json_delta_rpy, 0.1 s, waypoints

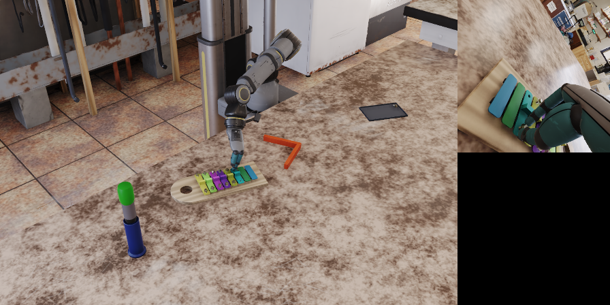R 402 -450 36, -9 -19 -98, 82 -58 3, 1, tips 13 29 105, 13 48 106, 5 37 60. Base. Camera 1352 -1253 967, -63 52 -58, 65 76 -3

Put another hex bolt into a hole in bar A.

{"arm": {"position": {"x": 0.1, "y": 0.1, "z": -0.1}, "grip": 0.04, "thumb": {"thumb_x": 0.0, "thumb_y": -0.7, "thumb_z": -0.1}, "index": {"index_x": 0.0, "index_y": 2.0, "index_z": 0.0}, "middle": {"middle_x": 0.0, "middle_y": 0.0, "middle_z": -0.1}}}
